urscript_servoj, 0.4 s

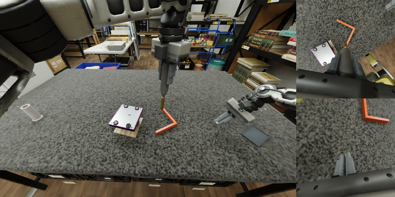R joints 90 73 -110 82 -51 67 -135, 432 -364 65, 2 55 -83, 76 53 37, 4. L joints 114 -4 -92 62 -67 97 13, 448 -75 301, 0 0 -100, -81 -58 0, 32. Torso joints 352. Base. Camera 125 -3 475, 77 -2 -64, -3 -100 0
servoj([1.5678, 1.2657, -1.9241, 1.4316, -0.8933, 1.1719, -2.3510]) # right
rq_move(247) # right
servoj([1.9903, -0.0738, -1.6134, 1.0812, -1.1661, 1.6992, 0.2261]) # left
rq_move(182) # left
set_torso([0.352])
set_base([0.000, 0.000, 0.0000])

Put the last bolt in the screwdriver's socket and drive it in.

servoj([1.5335, 1.1900, -1.9264, 1.5340, -0.6076, 1.0413, -2.1857]) # right
rq_move(255) # right
servoj([1.9965, -0.0780, -1.6082, 1.0687, -1.1615, 1.7090, 0.2206]) # left
rq_move(255) # left
set_torso([0.344])
set_base([0.000, 0.000, -0.0001])
